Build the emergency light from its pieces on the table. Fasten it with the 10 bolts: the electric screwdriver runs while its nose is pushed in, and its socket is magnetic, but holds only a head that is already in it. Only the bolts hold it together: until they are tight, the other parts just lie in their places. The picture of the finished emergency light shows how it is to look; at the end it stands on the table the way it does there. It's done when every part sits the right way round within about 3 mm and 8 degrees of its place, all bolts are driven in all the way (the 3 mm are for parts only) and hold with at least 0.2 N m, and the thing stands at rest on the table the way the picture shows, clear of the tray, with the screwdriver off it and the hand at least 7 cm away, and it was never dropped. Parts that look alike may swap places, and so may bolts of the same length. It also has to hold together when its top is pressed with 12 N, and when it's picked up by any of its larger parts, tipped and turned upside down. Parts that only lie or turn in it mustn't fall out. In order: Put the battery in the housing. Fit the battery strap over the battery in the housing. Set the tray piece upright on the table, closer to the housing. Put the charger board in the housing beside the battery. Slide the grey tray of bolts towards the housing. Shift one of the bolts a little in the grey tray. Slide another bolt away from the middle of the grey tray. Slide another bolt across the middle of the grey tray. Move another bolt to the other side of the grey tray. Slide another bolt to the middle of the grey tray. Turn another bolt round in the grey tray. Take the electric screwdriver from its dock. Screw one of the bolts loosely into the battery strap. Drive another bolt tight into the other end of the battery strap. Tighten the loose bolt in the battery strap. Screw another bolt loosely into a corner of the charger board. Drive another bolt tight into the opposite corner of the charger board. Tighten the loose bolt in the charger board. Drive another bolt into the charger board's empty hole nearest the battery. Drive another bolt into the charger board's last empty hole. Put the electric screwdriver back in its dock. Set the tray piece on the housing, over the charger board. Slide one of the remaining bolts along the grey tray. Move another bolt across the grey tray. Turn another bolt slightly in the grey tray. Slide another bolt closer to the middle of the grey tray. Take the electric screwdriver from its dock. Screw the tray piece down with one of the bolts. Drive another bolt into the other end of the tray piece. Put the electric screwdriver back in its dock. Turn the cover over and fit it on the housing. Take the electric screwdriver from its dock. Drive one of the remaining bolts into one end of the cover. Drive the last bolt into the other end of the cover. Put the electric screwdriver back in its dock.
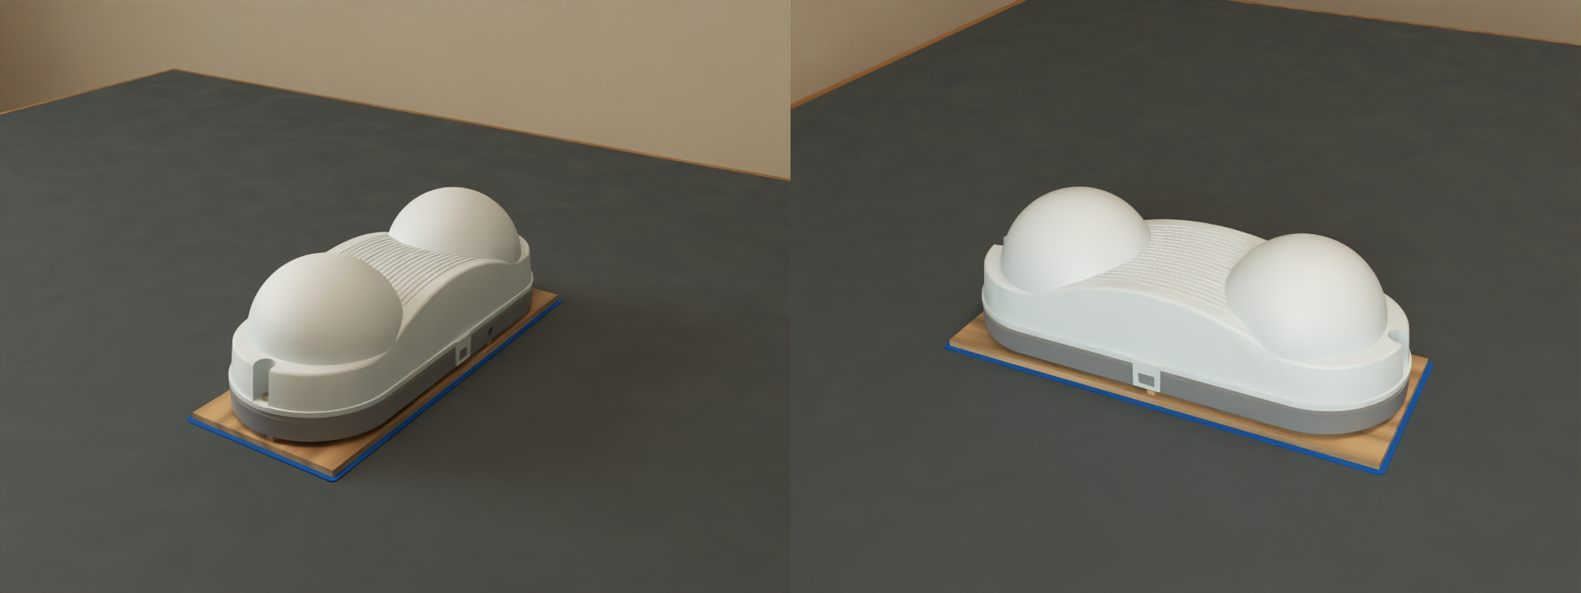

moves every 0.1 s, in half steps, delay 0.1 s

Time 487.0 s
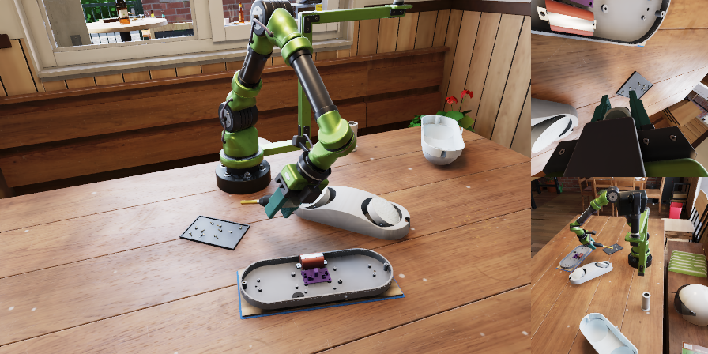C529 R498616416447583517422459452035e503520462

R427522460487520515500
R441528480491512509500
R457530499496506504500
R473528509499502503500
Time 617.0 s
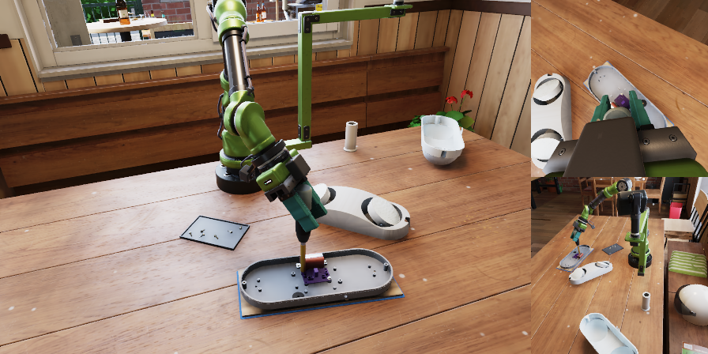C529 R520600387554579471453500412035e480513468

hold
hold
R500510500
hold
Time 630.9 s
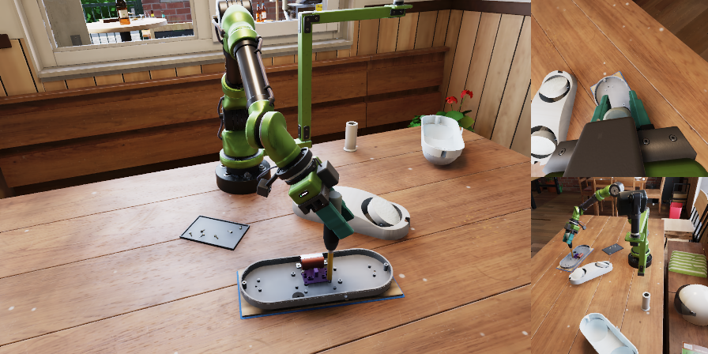C529 R533601383560579487478500402035e483518457

hold
hold
hold
hold
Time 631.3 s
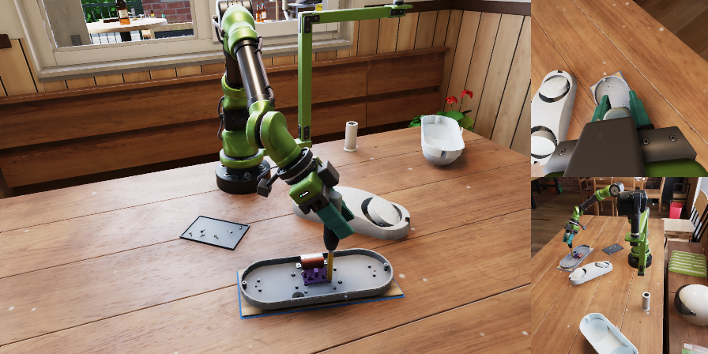C529 R533601383560579487478500402035e483518457

hold
hold
hold
hold
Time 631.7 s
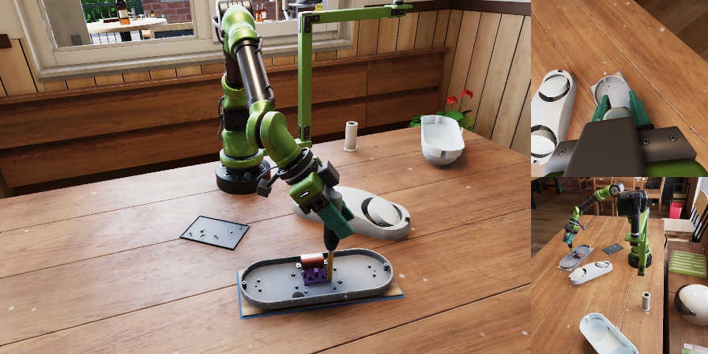C529 R533601383560579487479500402035e484518457

hold
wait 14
R498502501500498500500
R499496503500492500500
R499492503500492500500
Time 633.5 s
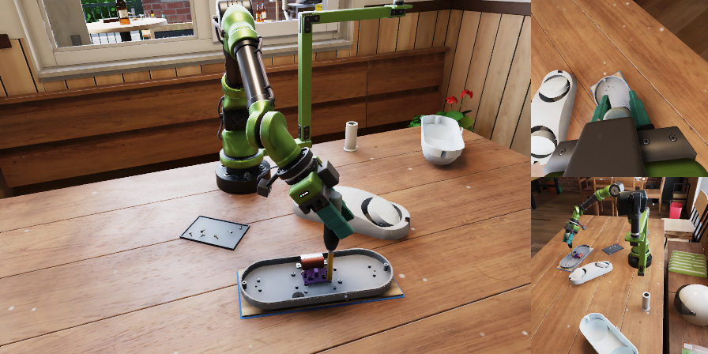C529 R533601383560579487479500402035e483518457

R501488502
R500486500
hold
R500498500
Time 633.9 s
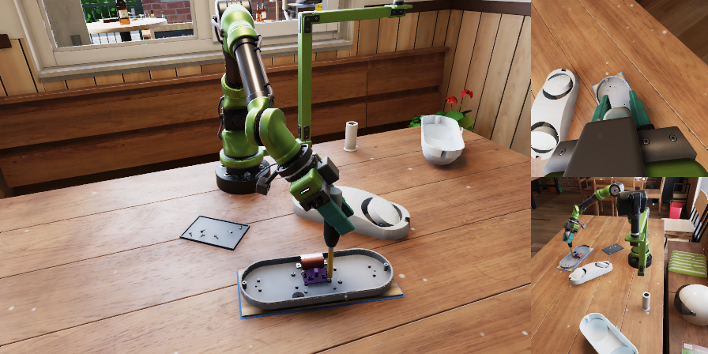C529 R533599384561579489482500402035e483518458

hold
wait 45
R498486501501500502500
R496466502
R494460505504506509500
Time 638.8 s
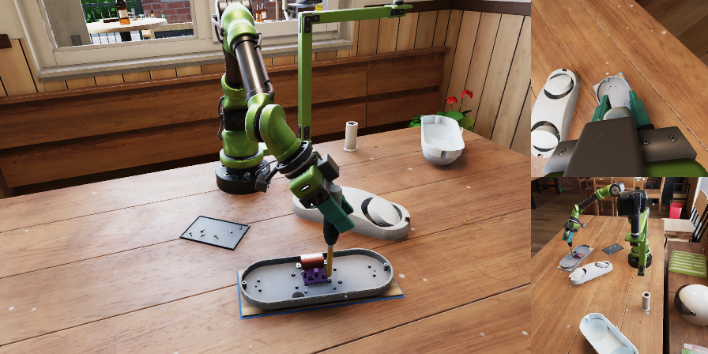C529 R533597384560579489482500402035e483518458

R488470508512514521500
R485486510519518529500
R483502511518520531500
R483514511516522532500
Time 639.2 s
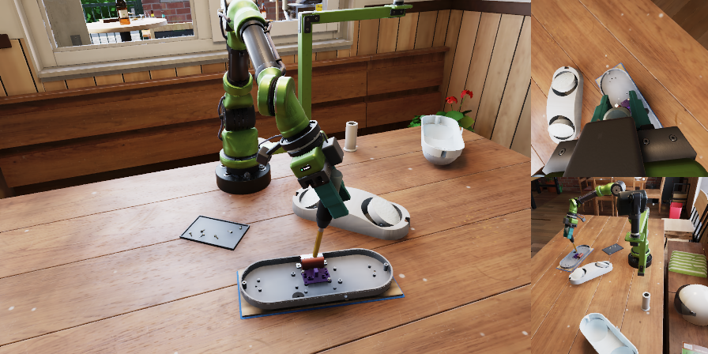C529 R530592386545589492471506404035e486516462

R481520512517524534500
R478524513515524535500
R476528514512522534500
R474530515512524532500
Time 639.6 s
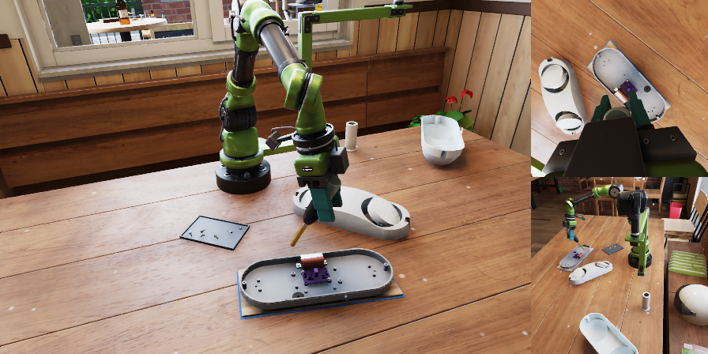C529 R525597388519598497453507412035e492517461

R471532514511524535500
R468534516509524536500
R463534516508524534500
R460536518506524535500
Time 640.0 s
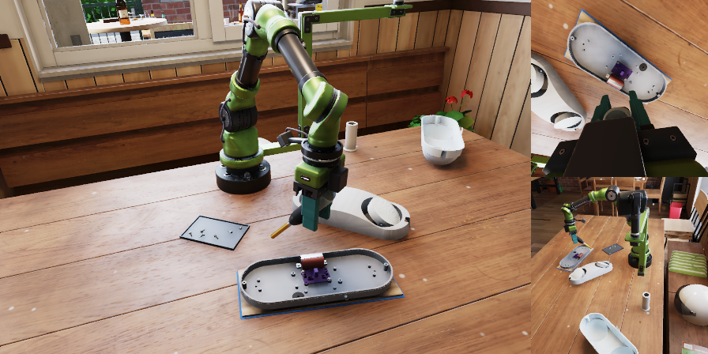C529 R519604392493600503437498423035e499520460

R460536518504524536500
R458538519504524536500
R454540520502524535500
R453542521500524536500
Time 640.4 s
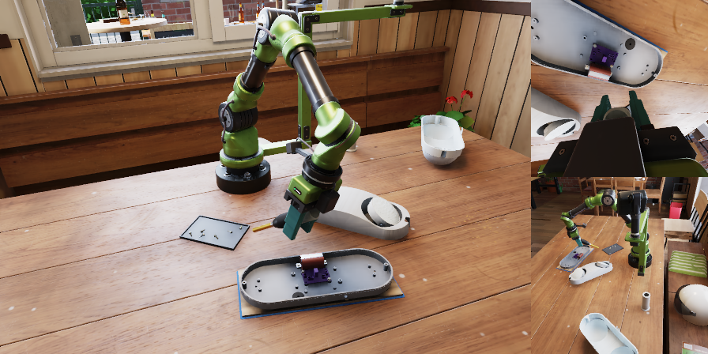C529 R509613396468594510426482435035e505524457

R453542521499522534500
R457540521498518528500
R464536522499510516500
R474532520499504507500
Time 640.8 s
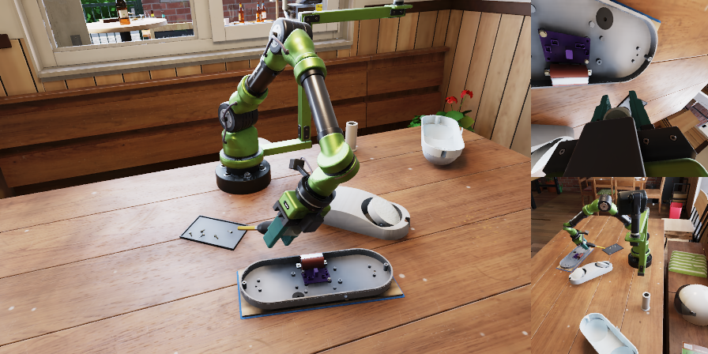C529 R499622400449585515423464447035e512530455

R481526516
R490516512
hold
hold
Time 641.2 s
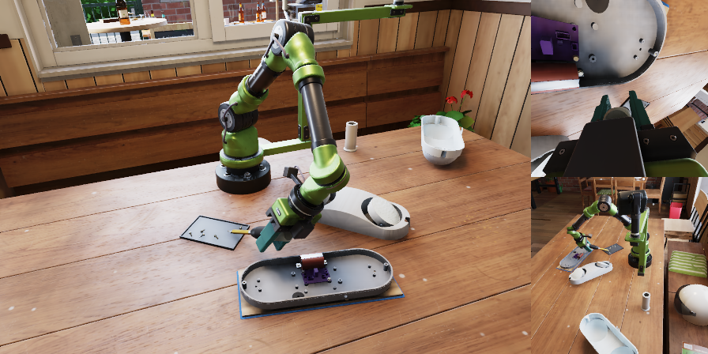C529 R496627404448584515423462448035e513530454

hold
R500498500501500502500
hold
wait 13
R500502500
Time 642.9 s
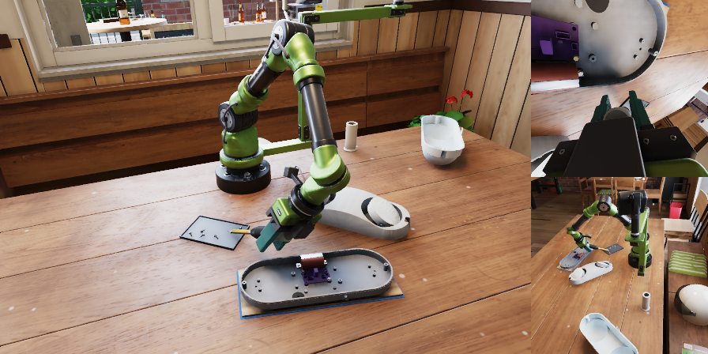C529 R496627404448584515423462448035e513531454

R498506501
R496508504
R494504505
R495500507
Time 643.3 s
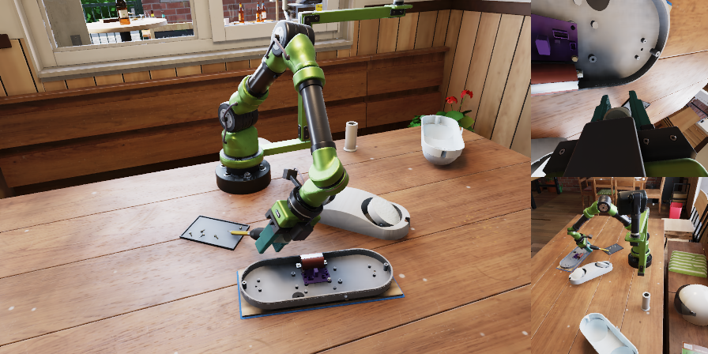C529 R495629404448584515424462448035e513531454

R493498508
R491500509
R489500510
R488500512
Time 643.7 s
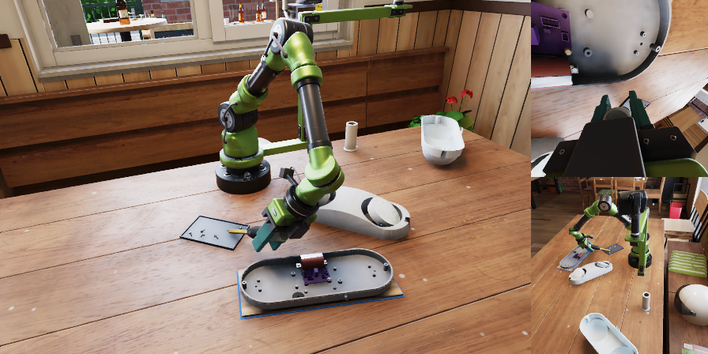C529 R493629406447584516424462448035e513530455

R487498513
R487500513
R487500515
R487500515
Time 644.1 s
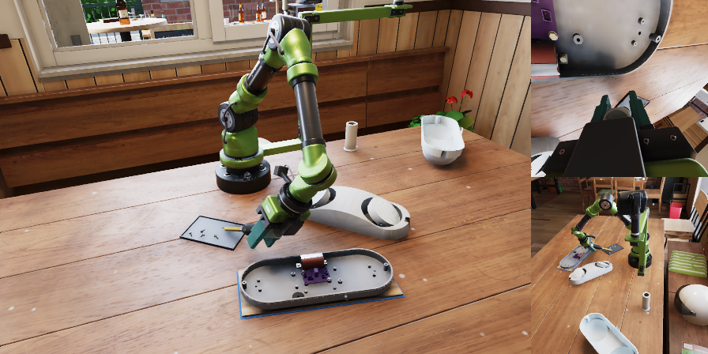C529 R490629409447584516424462448035e511528456

R488498512e498492510
R488498512
R487498513
R487500513
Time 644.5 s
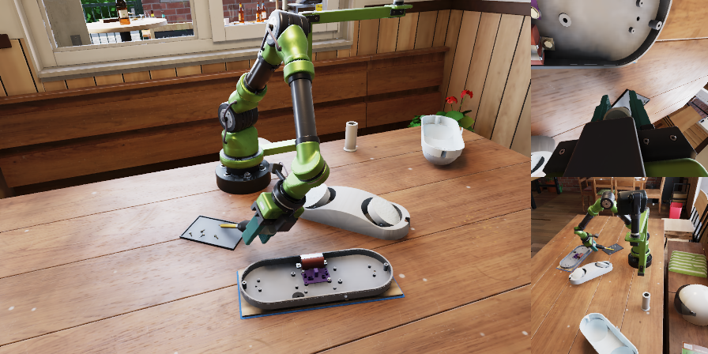C529 R487629412448584515424462448035e510526458

R487500513
R488498512
R487498513
R487500515
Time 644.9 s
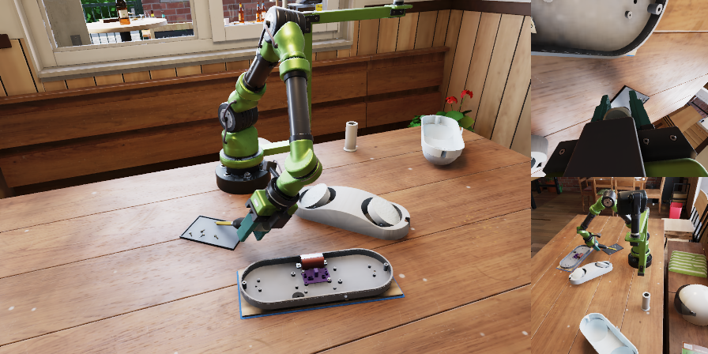C529 R484629415448584515423462448035e509525460

R491500518502496499500
R496498520500490500500
R498500523500486500500
R496500524500488500500
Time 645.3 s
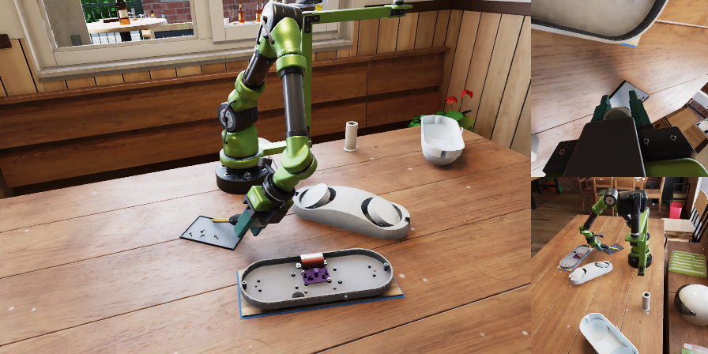C529 R482629419447584513426462444035e508522462

R495500521500492500500
R489498514
R486498512
R485498510
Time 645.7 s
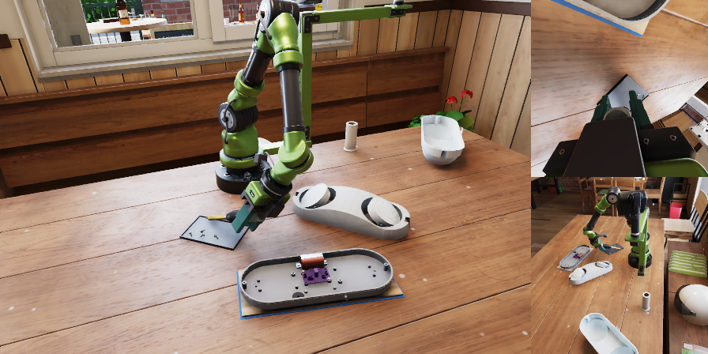C529 R481629423446584510430462440035e506520466

R486500507
R487500506
R491500504
R495500507502498499500
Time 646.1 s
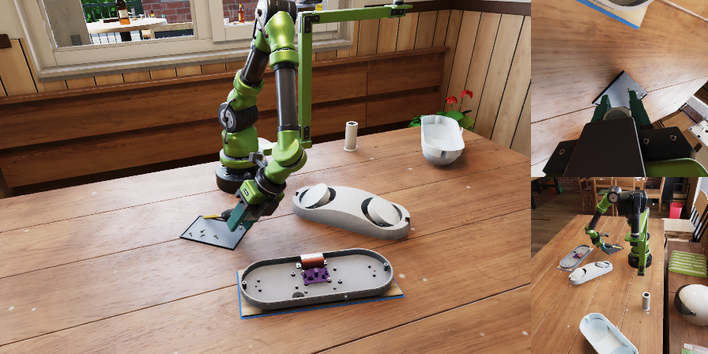C529 R478629424446584509430461440035e505519466

R502500513504490496500
R507500514510484493500
R506500513516486488500
R503500510522488485500
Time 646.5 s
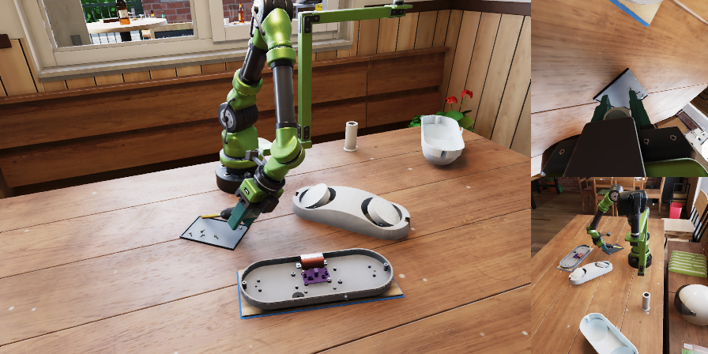C529 R478629426449585509434467432035e503518468

R502500508527486482500
R503502510530486480500
R503502510531486482500
R504500512531484482500
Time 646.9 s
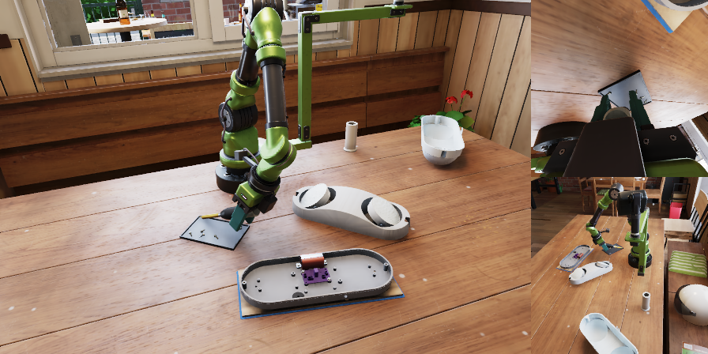C529 R479629428460589521439491421035e498517465

R504498512530486480500
R503500510530486480500
R503500510530484480500
R502498508524488486500
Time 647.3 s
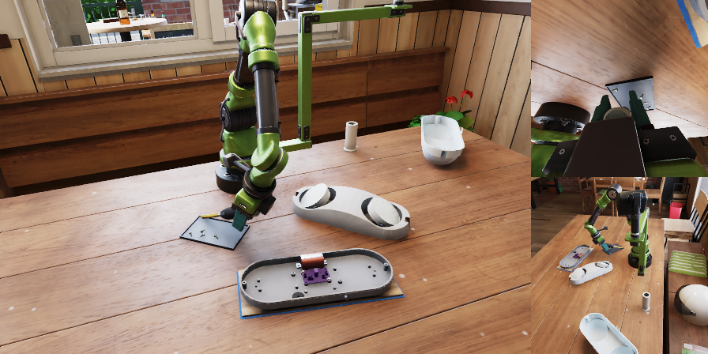C529 R480629429468589534449514415035e495519460

R502498504512496492500
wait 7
R500500500
hold
hold
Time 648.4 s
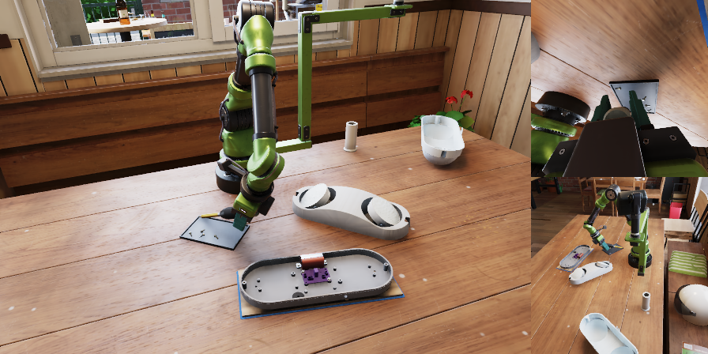C529 R481629430472586542455526415035e494520457

hold
R502498499
R502494499
R504490494
R503490479
R504492467
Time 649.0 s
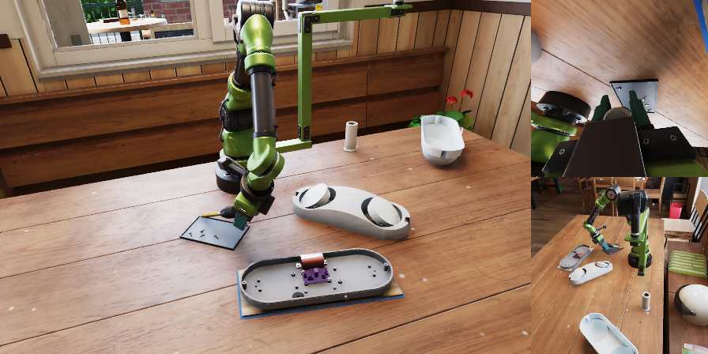C529 R481628430473587542455527415035e494520458

R503494465
R504496471
R502496486
hold
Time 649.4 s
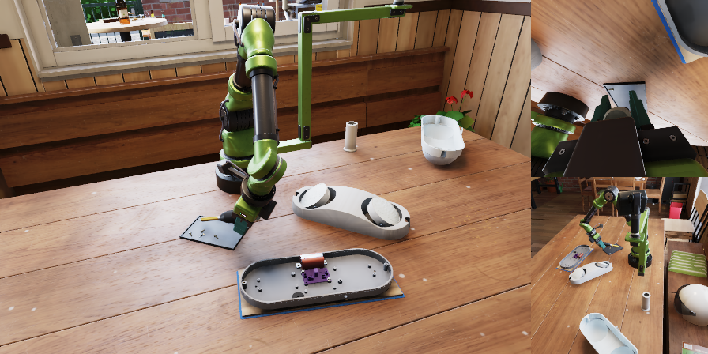C529 R482626423473587542454527415035e494522454

hold
hold
hold
hold
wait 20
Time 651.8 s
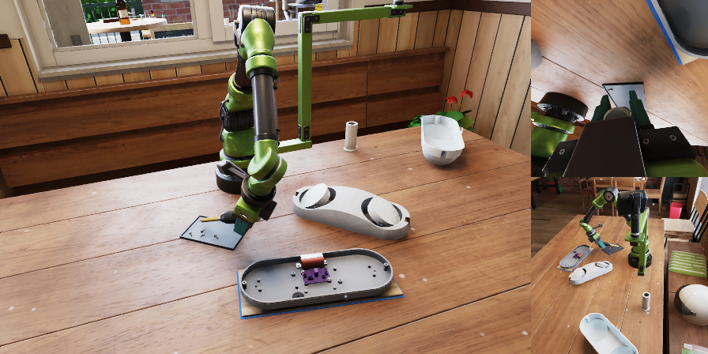C529 R482626422473587542455527415035e494522454

hold
R504482496500498500500
R513460491499498498500
R528442480495500489500
R545434469492502479500
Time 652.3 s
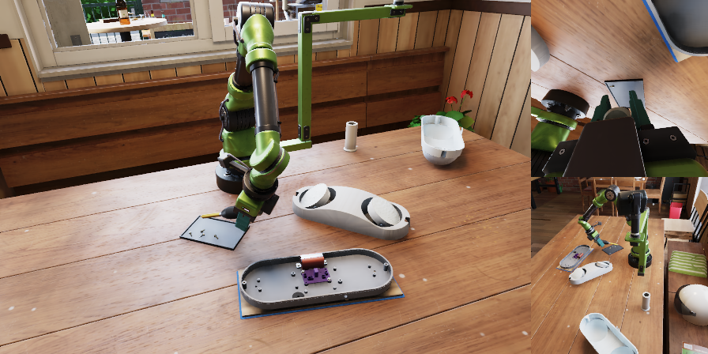C529 R484621421474587541456527414035e494521456

R554434460488502472500
R557440454484502468500
R557446454479504466500
R556450456479504466500
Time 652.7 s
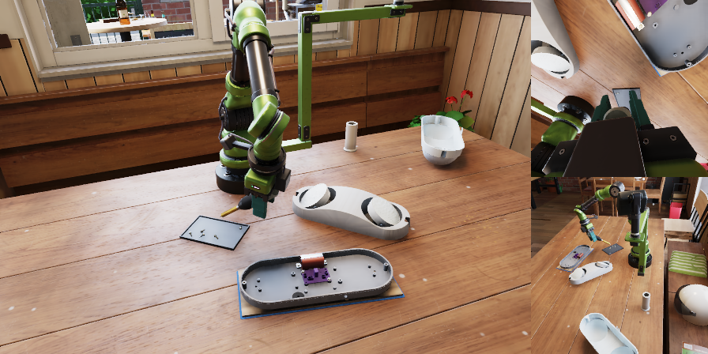C529 R496607412495595531460527412035e490517462

R555454457478504469500
R553456458476504470500
R551458463476506470500
R549460464476508470500
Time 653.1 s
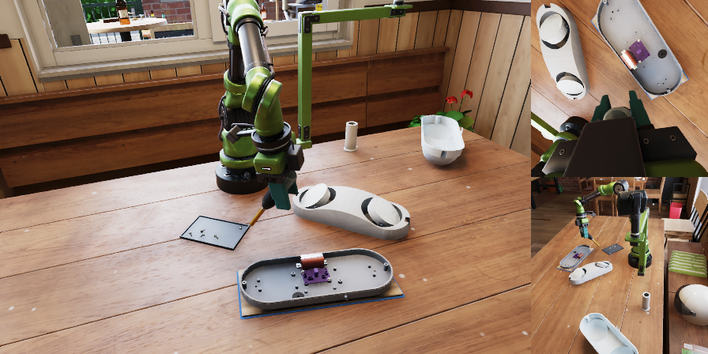C529 R508597402520597513463520409035e486514466

R548464467474508470500
R549468469473508473500
R548474472474510475500
R547480472474512475500
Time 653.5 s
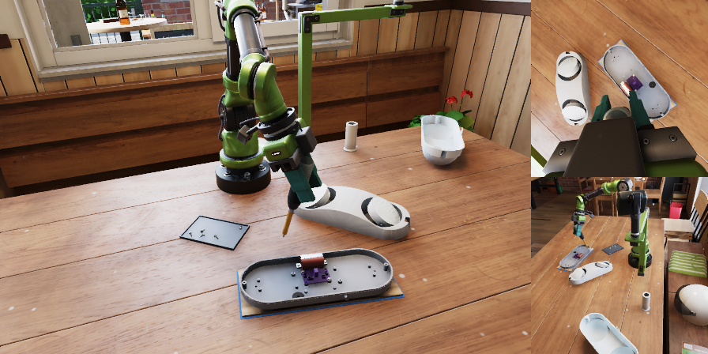C529 R519589395541591493461510408035e484512471

R543490474476512478500
R539504479480510483500
R532518484486506489500
R523532488493504495500
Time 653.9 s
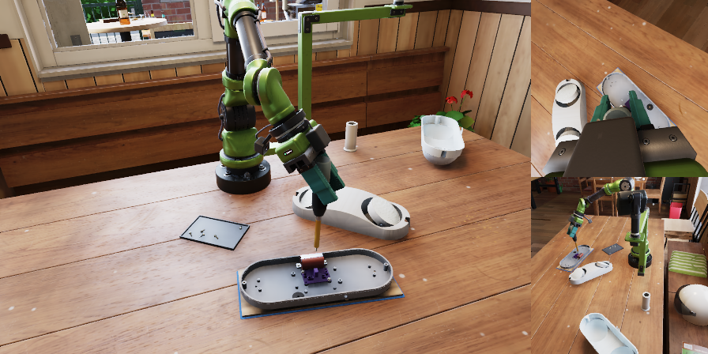C529 R529589390553581475455502411035e483511474

R514538493496502497500
R505534497
R500522500
hold
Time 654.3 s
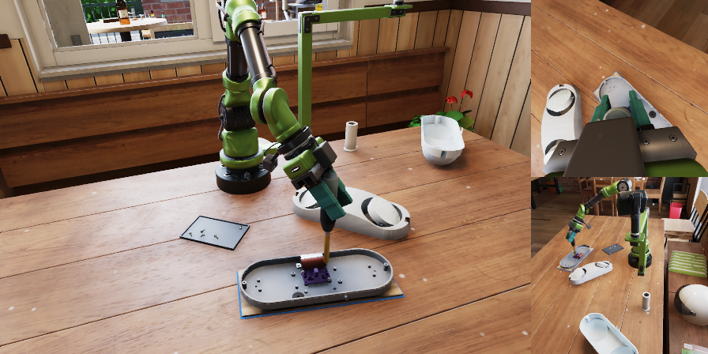C529 R531595388555579472454500411035e484512471

hold
hold
hold
hold
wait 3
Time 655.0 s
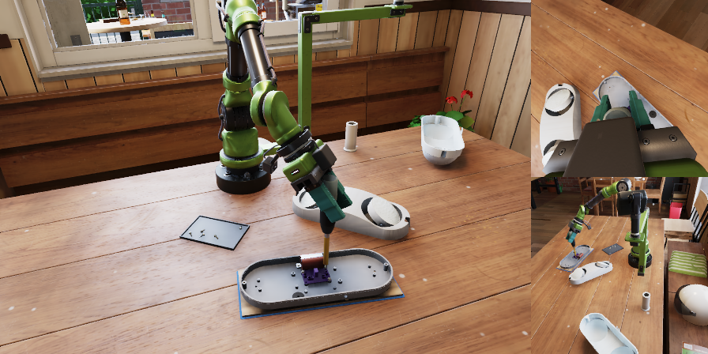C529 R531596388554579472454500411035e484512470

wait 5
R501502502
hold
R499502503
hold
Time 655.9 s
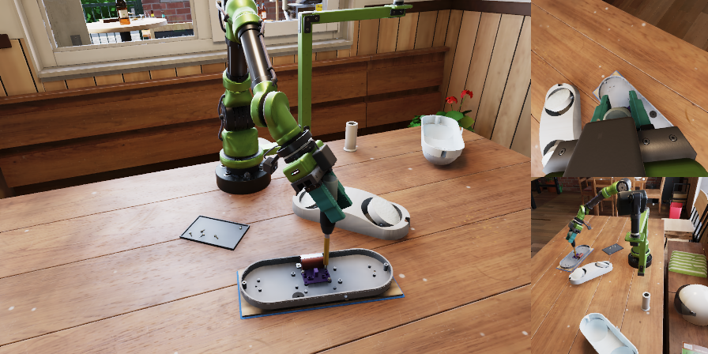C529 R531597388554579472454500411035e484512470

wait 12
R500500500
R502502499
R502504499
R500504500
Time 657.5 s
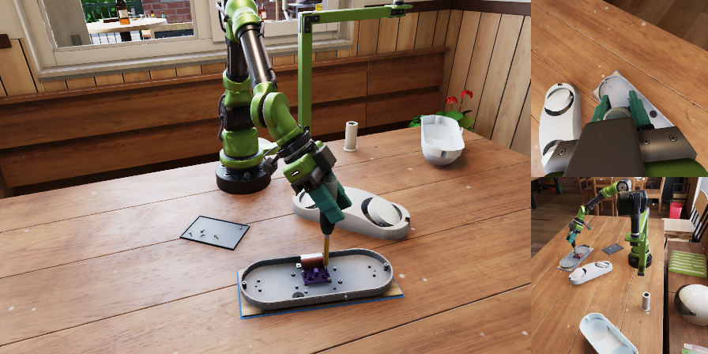C529 R531597389554579472454500411035e485512470

hold
hold
hold
hold
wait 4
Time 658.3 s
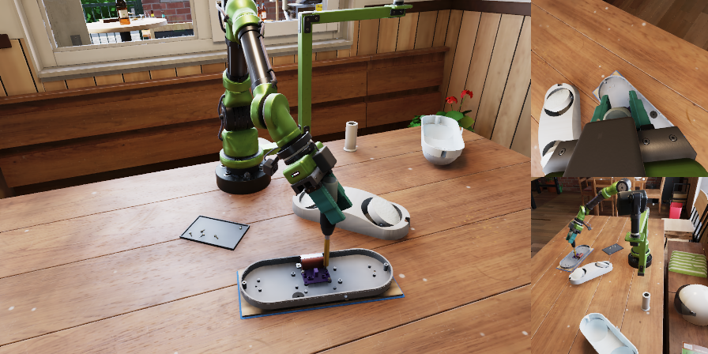C529 R531598389555579472454500411035e484512470

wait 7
R500500500
hold
hold
R499500498
hold
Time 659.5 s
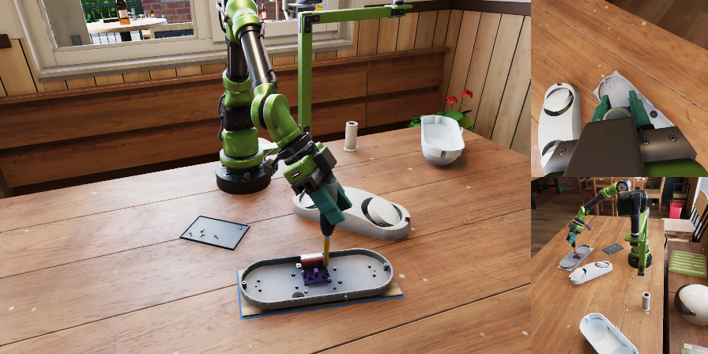C529 R531598389554579472454500411035e485512470

R500500500
hold
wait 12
R500500500
R500504500
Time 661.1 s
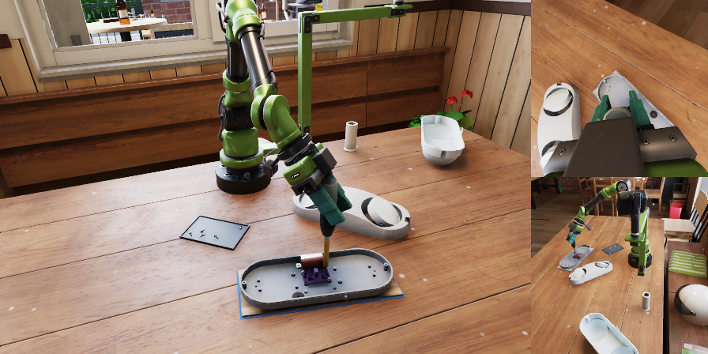C529 R531598389554579472454500411035e485512470

R500504500
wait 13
R500500500
R500502500
R500504500
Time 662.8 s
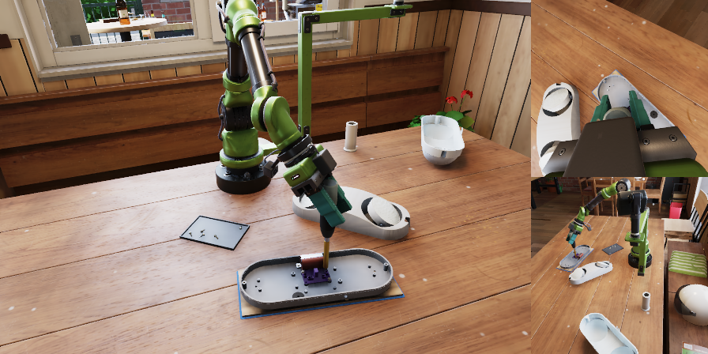C529 R531599389554579472454500411035e485513469

R500506500
R500508500
R500508500
R500508500
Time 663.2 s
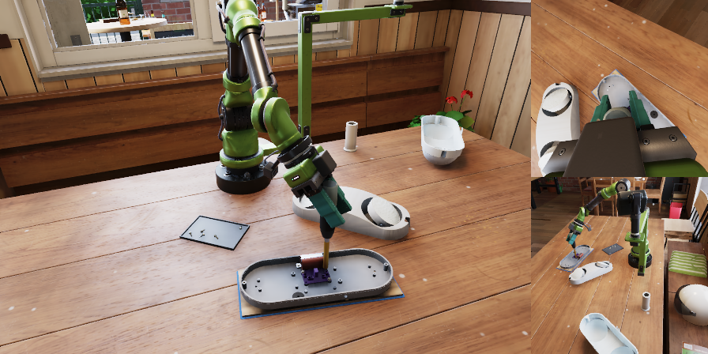C529 R531600388554579472454500411035e485513469

hold
R500508500
hold
hold
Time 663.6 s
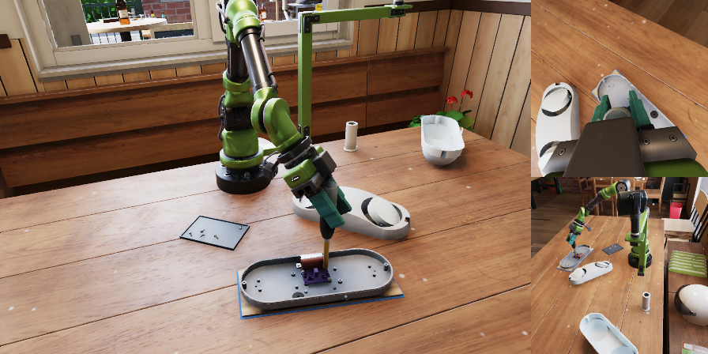C529 R531600388554579472454500411035e485513469

hold
hold
R500508500
hold
